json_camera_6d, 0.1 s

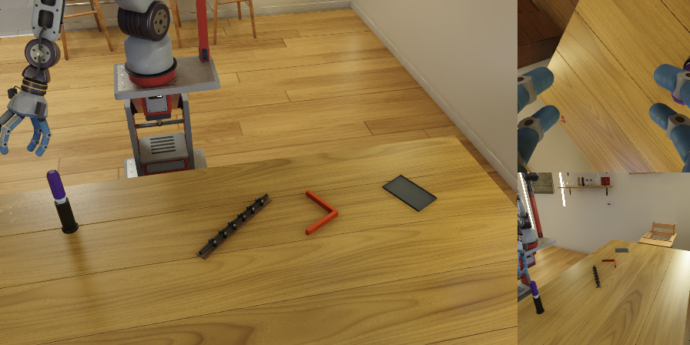R -620 -64 1320, -32 93 16, 48 1 88, 80, tips 18 -48 147, 18 49 146, -18 49 146, -18 -49 146. Base. Camera 1125, 1 -76 -64
{"arm": {"position": [-0.620, -0.064, 1.320], "rotation": [-0.816, -0.361, 0.452, 0.480, 0.012, 0.877], "gripper": 0.080, "thumb": [0.018, -0.048, 0.147], "index": [0.018, 0.049, 0.146], "middle": [-0.018, 0.049, 0.146], "ring": [-0.018, -0.049, 0.146]}, "base": [0.000, 0.000, 0.000]}

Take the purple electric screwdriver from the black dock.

{"arm": {"position": [-0.616, -0.067, 1.318], "rotation": [-0.776, -0.494, 0.393, 0.420, 0.062, 0.906], "gripper": 0.101, "thumb": [0.018, -0.060, 0.147], "index": [0.018, 0.061, 0.146], "middle": [-0.018, 0.061, 0.146], "ring": [-0.018, -0.060, 0.146]}, "base": [0.000, 0.000, 0.000]}
